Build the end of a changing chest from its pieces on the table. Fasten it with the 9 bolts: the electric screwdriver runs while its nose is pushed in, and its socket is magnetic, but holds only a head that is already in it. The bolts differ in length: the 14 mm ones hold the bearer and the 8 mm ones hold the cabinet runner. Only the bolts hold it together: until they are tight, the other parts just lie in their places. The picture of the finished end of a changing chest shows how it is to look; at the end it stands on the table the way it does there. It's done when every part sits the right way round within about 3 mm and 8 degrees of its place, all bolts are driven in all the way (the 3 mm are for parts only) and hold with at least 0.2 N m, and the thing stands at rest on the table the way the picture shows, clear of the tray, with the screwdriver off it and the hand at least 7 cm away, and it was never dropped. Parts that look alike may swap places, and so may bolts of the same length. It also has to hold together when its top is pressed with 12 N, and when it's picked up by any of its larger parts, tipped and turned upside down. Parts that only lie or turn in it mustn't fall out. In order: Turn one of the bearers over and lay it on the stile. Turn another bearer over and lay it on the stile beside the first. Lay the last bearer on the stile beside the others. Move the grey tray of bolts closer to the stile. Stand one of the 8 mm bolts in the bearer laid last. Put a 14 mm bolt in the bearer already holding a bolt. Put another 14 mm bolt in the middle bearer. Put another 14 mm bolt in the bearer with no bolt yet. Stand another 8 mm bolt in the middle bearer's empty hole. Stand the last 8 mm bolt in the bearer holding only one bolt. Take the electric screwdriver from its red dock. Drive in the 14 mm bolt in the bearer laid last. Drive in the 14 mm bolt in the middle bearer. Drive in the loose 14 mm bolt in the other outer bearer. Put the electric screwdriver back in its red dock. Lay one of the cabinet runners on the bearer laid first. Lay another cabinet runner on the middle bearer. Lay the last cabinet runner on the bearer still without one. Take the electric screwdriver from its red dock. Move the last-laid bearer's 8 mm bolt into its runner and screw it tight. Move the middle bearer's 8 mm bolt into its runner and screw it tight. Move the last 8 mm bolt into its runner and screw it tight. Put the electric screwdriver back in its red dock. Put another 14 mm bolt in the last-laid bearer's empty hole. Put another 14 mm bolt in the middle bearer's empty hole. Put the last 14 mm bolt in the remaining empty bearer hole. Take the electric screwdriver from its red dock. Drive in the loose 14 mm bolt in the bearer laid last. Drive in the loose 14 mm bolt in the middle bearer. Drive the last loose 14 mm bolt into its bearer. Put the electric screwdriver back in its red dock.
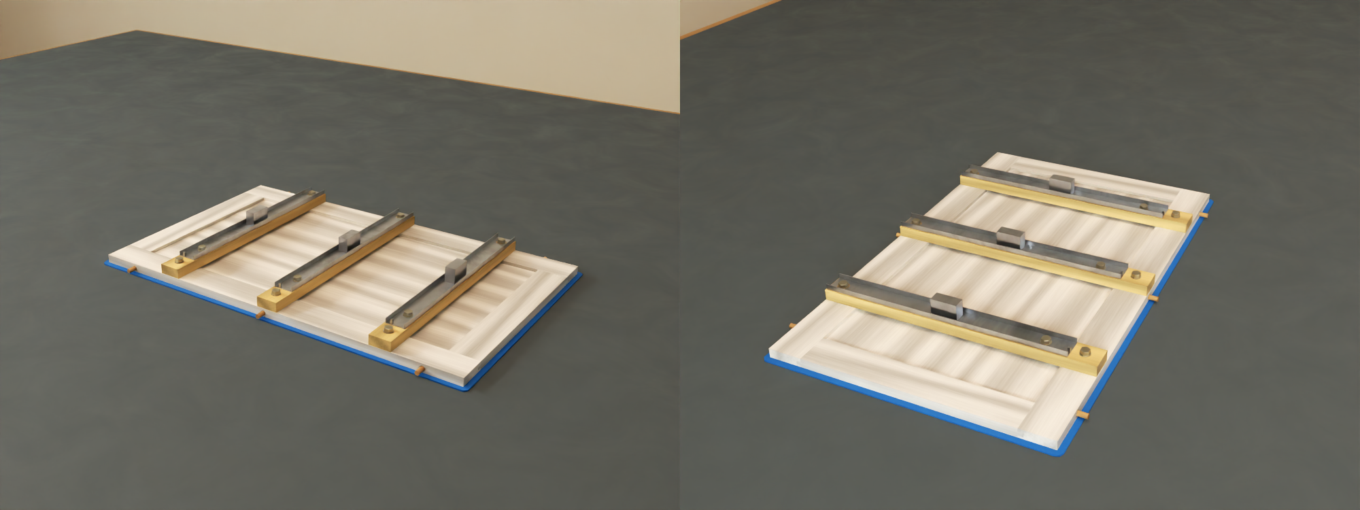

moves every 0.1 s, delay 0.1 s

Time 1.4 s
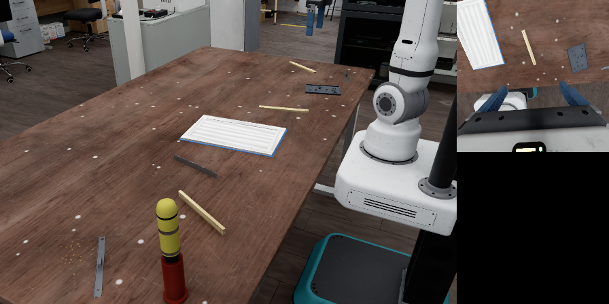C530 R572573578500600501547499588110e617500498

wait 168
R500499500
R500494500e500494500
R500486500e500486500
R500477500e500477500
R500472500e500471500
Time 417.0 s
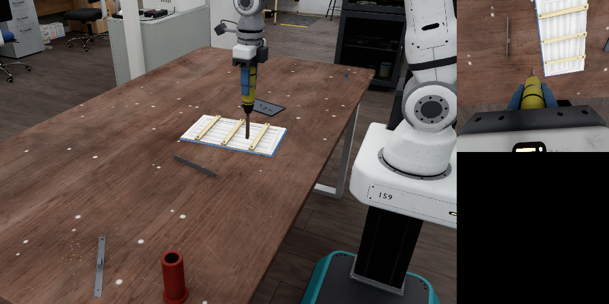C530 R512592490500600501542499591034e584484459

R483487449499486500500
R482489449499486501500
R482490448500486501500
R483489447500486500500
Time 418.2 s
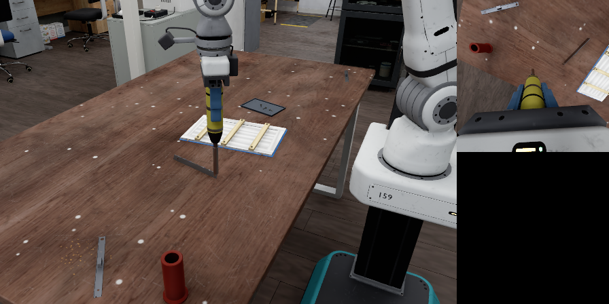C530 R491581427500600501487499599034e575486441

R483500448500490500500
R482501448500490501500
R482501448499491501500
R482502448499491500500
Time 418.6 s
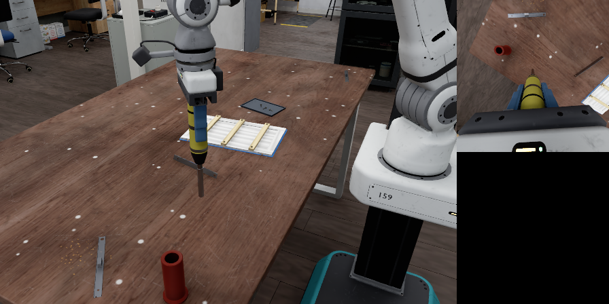C530 R484581406500600501472499596034e567491433

R483502448499492500500
R485504450500492500500
R487505456500493501500
R489507464500494501500
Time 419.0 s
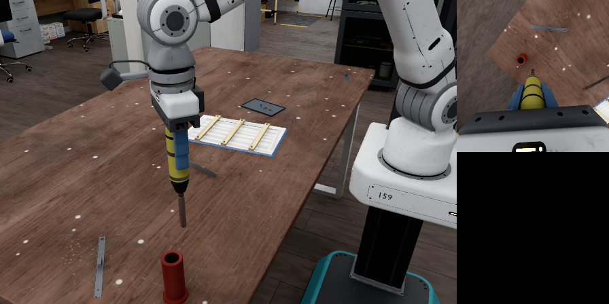C530 R477582385500600501461499592034e558498422

R492508476499497500500
R496508486499498500500
R498504494
hold
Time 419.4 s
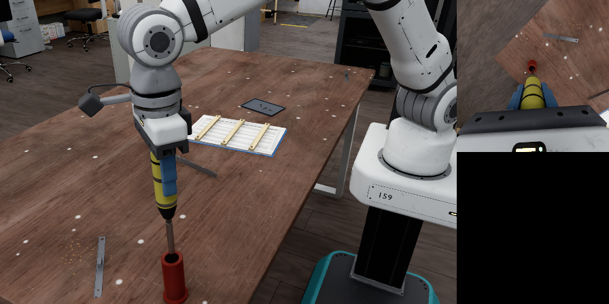C530 R473586373500600500455500590034e553504416

hold
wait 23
R501499500
R501501500
R501504500
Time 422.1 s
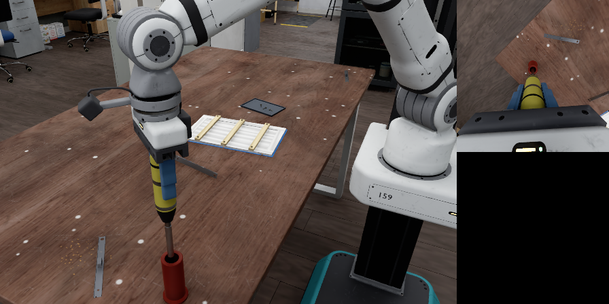C530 R473586373499600500455500589034e553504416

R500509500
R500514500
R500519500
R501523500
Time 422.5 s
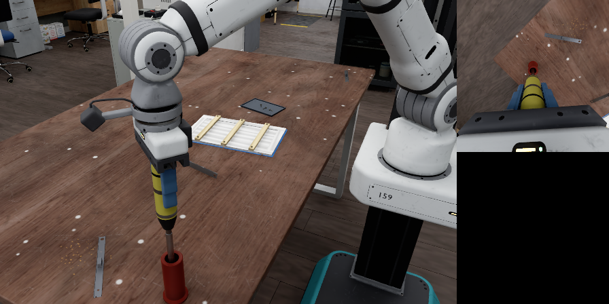C530 R473591373499600500455500589034e552505415

R502526501
R502526501
R502525501
R500522500
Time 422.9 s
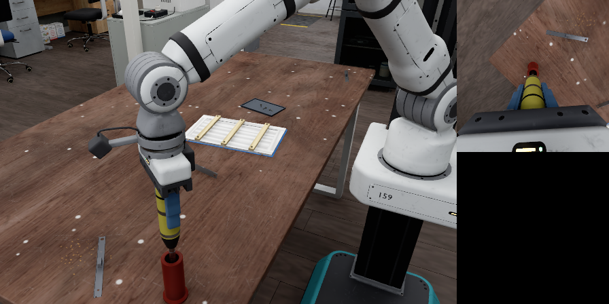C530 R474601373499600500455500589034e550507414

R500518500
R499512500
R500508501
R500505501
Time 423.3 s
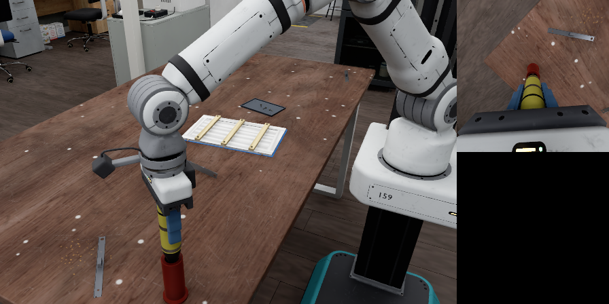C530 R474609373499600500455500589034e548510413

R500502500
hold
hold
R501499500
hold
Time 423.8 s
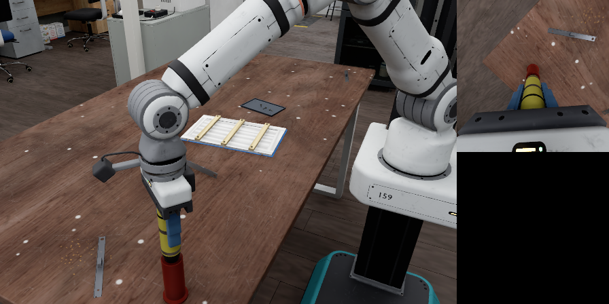C530 R474611373499600500455499589034e547511413

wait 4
R501500500500500499524
hold
hold
hold
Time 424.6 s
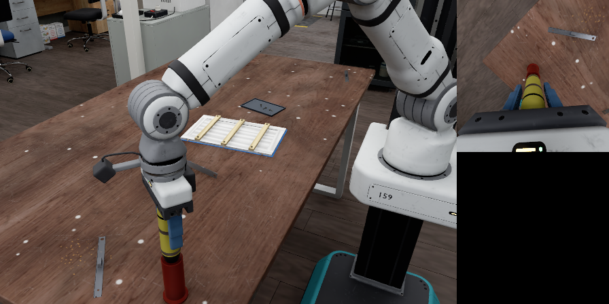C530 R474611373500600500455499589050e547511412

hold
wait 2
R499492500
R499483500
R499472501
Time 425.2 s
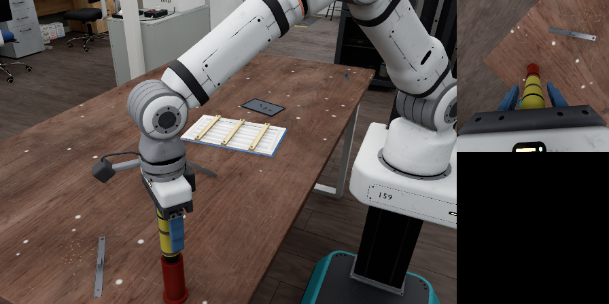C530 R474610373500600500455500589058e547511413

R501466501
R501463501
R500464500
R499471500
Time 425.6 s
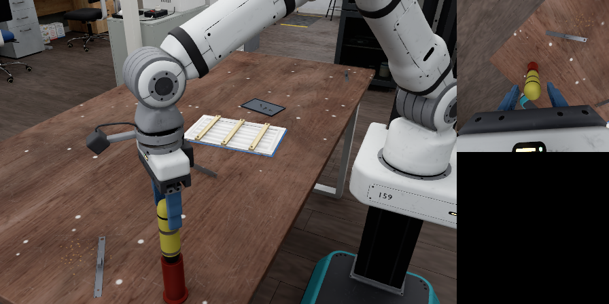C530 R474597373500600500455500589058e551507414

R499479500
R500489500
hold
hold
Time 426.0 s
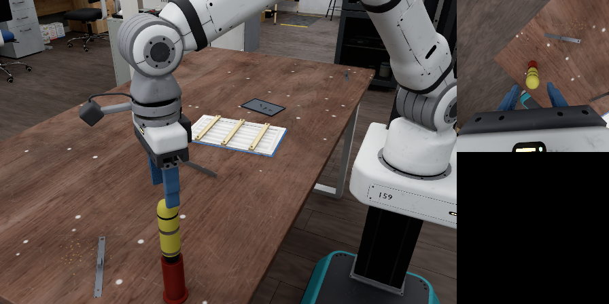C530 R473588373500600500455500589058e552505415

hold
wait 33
R500498500
R500490500
R501482501
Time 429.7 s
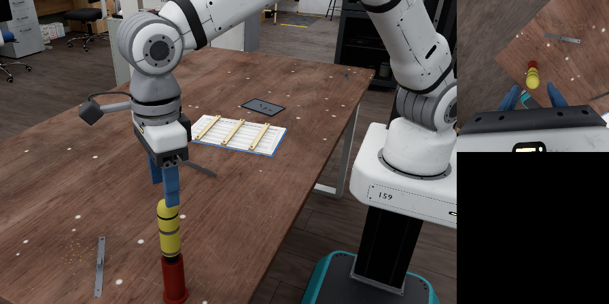C530 R473587373500600500455500589058e552505415

R501480501
R501484501
R500492501
hold
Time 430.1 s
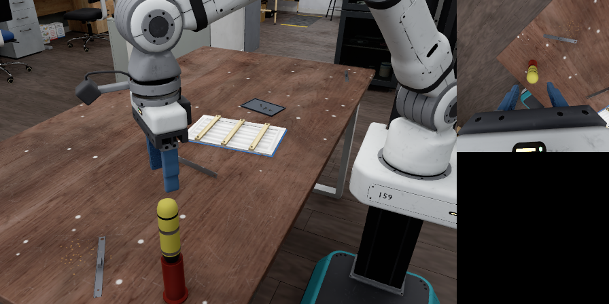C530 R474580373500600500455500589058e554503416

R500500500
hold
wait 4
B502500500
B510500500
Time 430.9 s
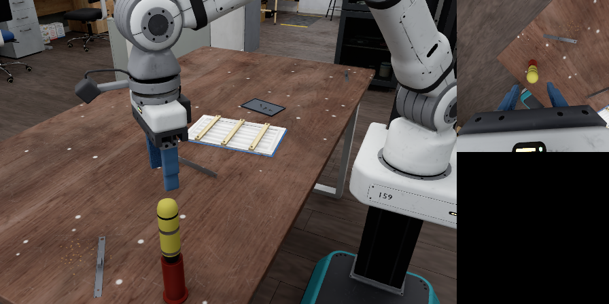C530 R474580373500600500455500589058e554503416

B521500500
B531500500
B537500500
B541500500
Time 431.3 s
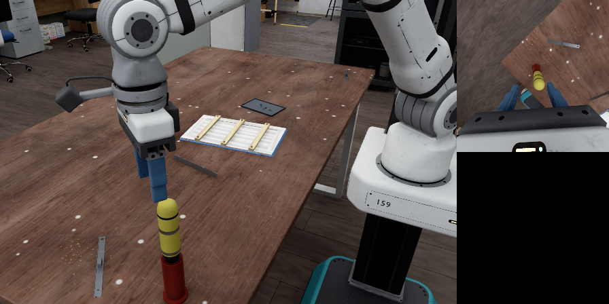C530 R469580365500600500455500589058e550503410

B541500500
B537500500
B529500500
B518500500
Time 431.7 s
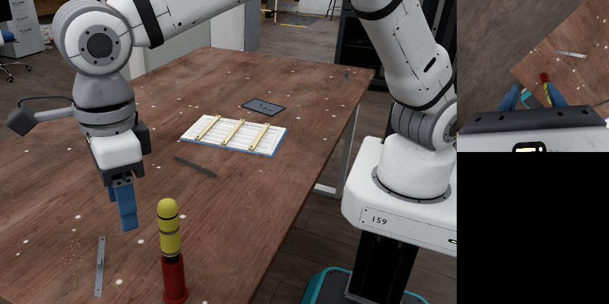C530 R462581351500600500455500589058e543503395

hold
hold
hold
hold
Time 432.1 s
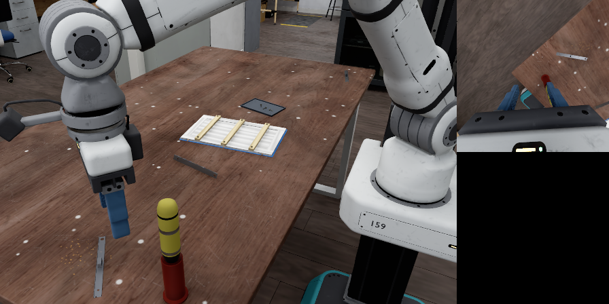C530 R461580348500600500455500589058e541503391

hold
hold
hold
hold
hold
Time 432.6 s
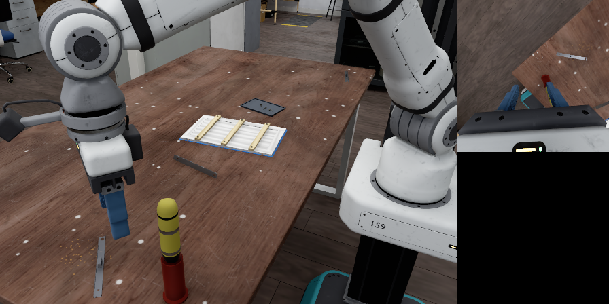C530 R461580348500600500455500589058e541503391

hold
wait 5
R498499504500497500503
R493499511500491500500
R487502521500484500494
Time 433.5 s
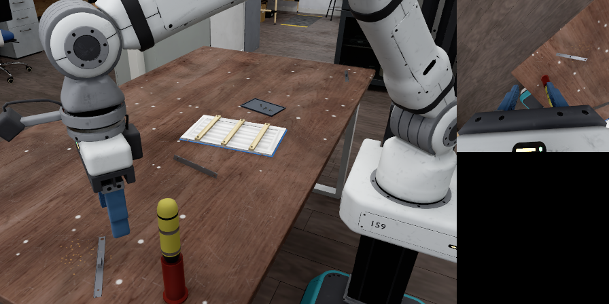C530 R460580349500600500452500588060e541503392

R480508529500476500500
R477514535500470500483
R477519537500468500500
R479524538500467500484
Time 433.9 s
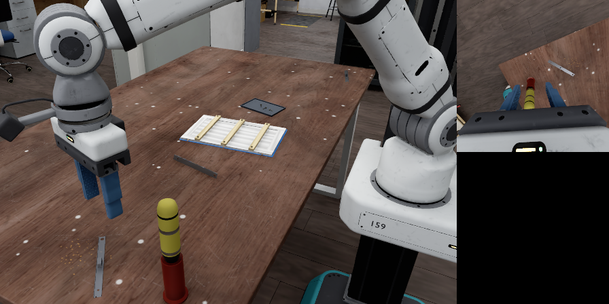C530 R452584361500600500425500566048e537505396

R478529538500467500500
R476533537500468500500
R476537536500469500500
R478539532500471500500
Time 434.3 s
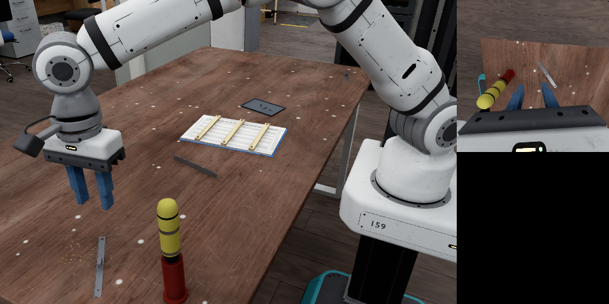C530 R444595375500600500405500531036e529510401

R481542529500474500500
R483545524500478501503
R485549521500481501500
R489548517500486500496
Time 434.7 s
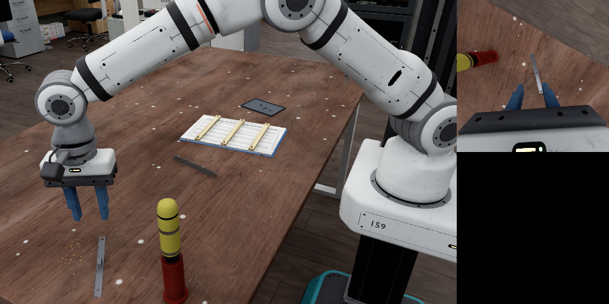C530 R435614388499600500400499491040e520519405

R493545511500491500500
R497537506500495500500
R500527502
R501516501
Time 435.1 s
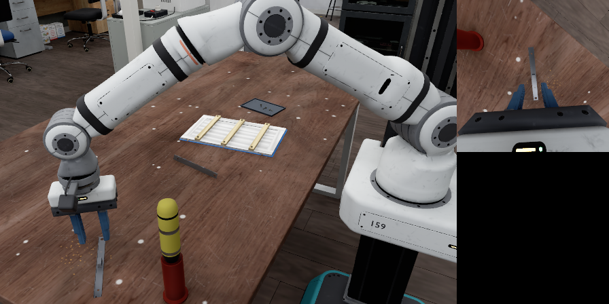C530 R433631392500600500402500479034e514529407

R501507500
hold
hold
hold
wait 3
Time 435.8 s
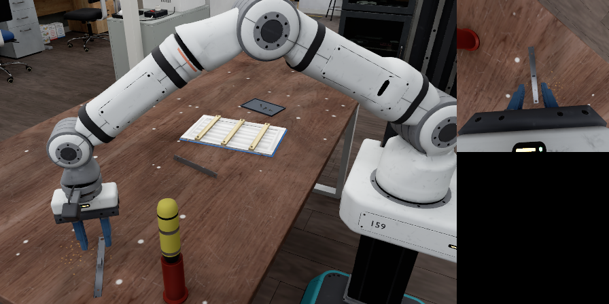C530 R433634392500600500402500479034e513530407

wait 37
R500500500500500500493
R500504500
R499511500500500501492
R499517500
R499521500
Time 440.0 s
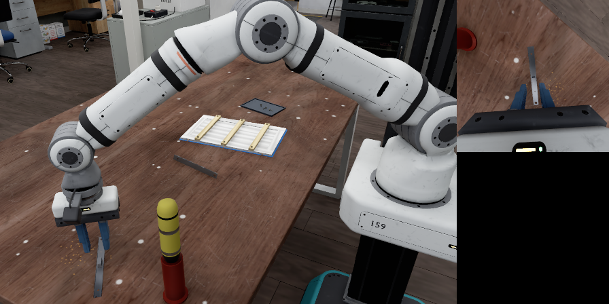C530 R433637392499600500402499479026e512531407

R499520501
R500516501
R500510501
R500508501
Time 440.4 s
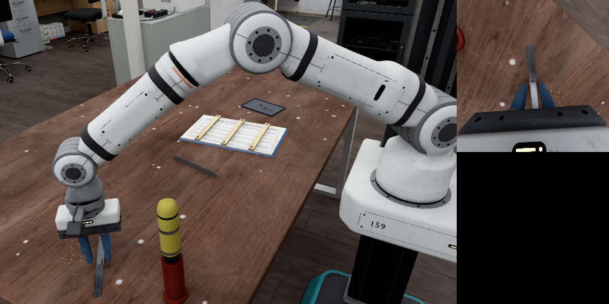C530 R433644393499600500402499479026e510536406

hold
R500502500
hold
hold
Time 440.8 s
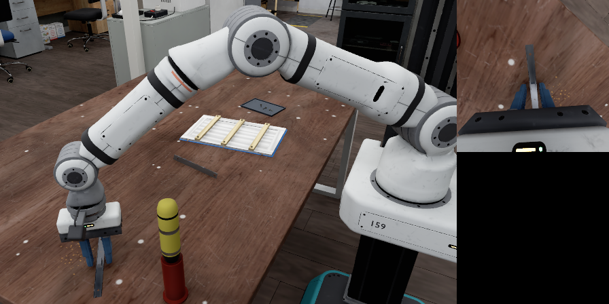C530 R433646393499600500402499479026e509537406

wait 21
R500499500500500500474
hold
hold
R500500500
hold
